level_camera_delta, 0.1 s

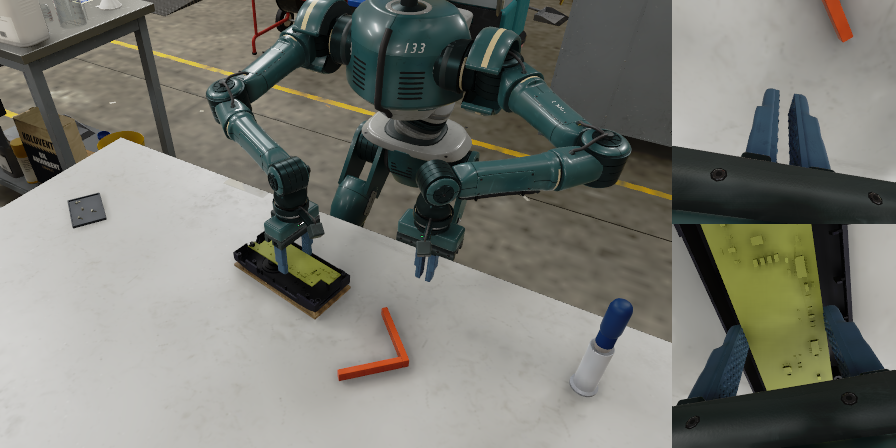R -86 794 839, 1 100 0, -65 1 -76, 61. L 168 746 750, 0 100 0, -86 0 51, 10. Base. Camera 854, 0 64 77, 100 0 0

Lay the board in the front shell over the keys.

R499501498500500500494 L500500500500500500501 B500500500
